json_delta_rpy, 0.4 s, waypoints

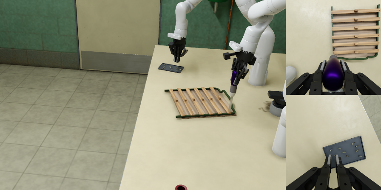R 540 -415 85, 5 8 -100, 84 -54 0, 10. L 262 76 207, 19 5 -98, 23 -97 0, 36. Camera 543 1535 884, 9 -87 -48, -99 -12 3

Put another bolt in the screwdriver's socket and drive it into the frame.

{"right": {"position": {"x": 14.2, "y": -18.1, "z": -5.3}, "rotation": {"roll": -3.1, "pitch": 2.5, "yaw": -25.8}}, "left": {"position": {"x": 0.0, "y": 0.1, "z": 0.0}, "rotation": {"roll": 0.1, "pitch": 0.1, "yaw": 0.0}, "grip": 0.00}}
